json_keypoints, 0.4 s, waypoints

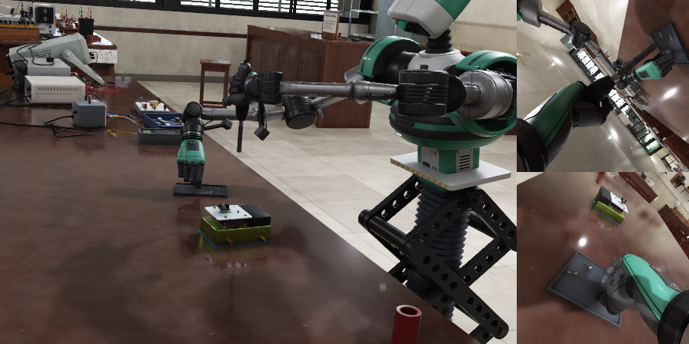R 593 -281 9, -4 5 -100, 27 96 4, 0, tips 17 40 106, 19 53 108, 7 44 70, -10 41 62, -22 40 56. L 596 -126 300, 64 -76 -10, 77 63 15, 0, tips 35 -64 103, 20 -39 66, 6 -38 66, -10 -34 62, -22 -32 59. Base. Camera 1105 1400 540, -37 -89 -26, -93 36 8
{"right": {"points": [597.9, -287.0, 128.3, 589.9, -290.7, 8.2, 595.2, -271.4, 8.9], "thumb": [17.5, 40.0, 106.4], "index": [19.0, 52.6, 107.8], "middle": [6.6, 43.8, 69.5], "ring": [-10.0, 40.9, 61.7], "little": [-21.6, 39.7, 56.1]}, "left": {"points": [518.7, -35.0, 312.0, 603.3, -120.0, 301.4, 588.0, -132.5, 298.5], "thumb": [34.9, -64.4, 102.7], "index": [20.0, -39.2, 65.7], "middle": [5.5, -37.8, 66.0], "ring": [-9.5, -34.0, 61.5], "little": [-22.1, -32.4, 58.7]}, "base": [0.0, 0.0, 0.000]}

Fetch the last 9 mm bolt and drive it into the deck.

{"right": {"points": [597.8, -287.3, 125.3, 589.9, -291.4, 5.2, 595.2, -272.1, 5.9], "thumb": [17.6, 41.3, 106.2], "index": [19.1, 51.2, 106.6], "middle": [6.6, 43.9, 69.8], "little": [-21.5, 39.7, 56.2]}, "left": {"points": [518.4, -34.9, 313.1, 603.0, -119.9, 301.9, 587.6, -132.4, 299.0], "thumb": [34.4, -65.4, 102.1], "index": [20.2, -45.3, 56.9], "middle": [5.1, -44.9, 59.1], "ring": [-10.5, -41.1, 53.7], "little": [-22.3, -41.5, 47.0]}}
